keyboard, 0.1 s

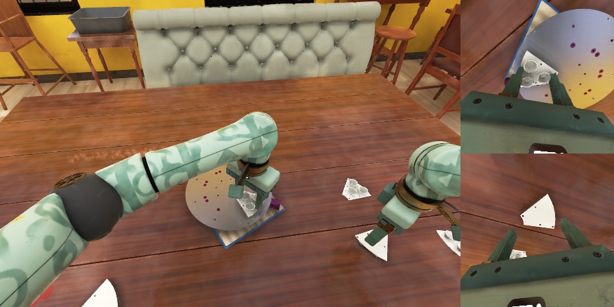R 347 484 238, 0 100 0, -79 0 -62, 84. L 48 478 314, 0 100 0, -77 0 64, 48. Base. Head -8 46. Camera 1302, 0 72 70, 100 0 0

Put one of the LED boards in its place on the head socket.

L> a1 f1 w1 x5
